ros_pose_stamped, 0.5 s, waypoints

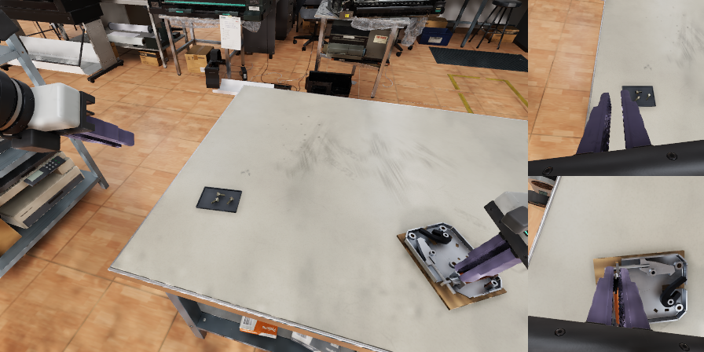R 386 -372 854, 5 12 -99, 100 6 6, 8. L 515 277 1048, 64 -18 -74, -5 -98 19, 15. Base. Camera 152 4 1326, 71 3 -70, 4 -100 0
right_pose: {position: {x: 0.3864, y: -0.3722, z: 0.8543}, orientation: {x: -0.684, y: -0.727, z: -0.062, w: 0.023}}
right_gripper: {position: 0.0081}
left_pose: {position: {x: 0.5145, y: 0.2771, z: 1.0482}, orientation: {x: 0.934, y: 0.012, z: 0.344, w: 0.100}}
left_gripper: {position: 0.0153}
base: {forward: 0.0000, left: 0.0000, turn_left: 0.000}

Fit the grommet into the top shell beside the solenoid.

right_pose: {position: {x: 0.3746, y: -0.4271, z: 0.8245}, orientation: {x: -0.603, y: -0.797, z: -0.004, w: 0.003}}
right_gripper: {position: 0.0000}
left_pose: {position: {x: 0.5144, y: 0.2768, z: 1.0483}, orientation: {x: 0.934, y: 0.012, z: 0.344, w: 0.100}}
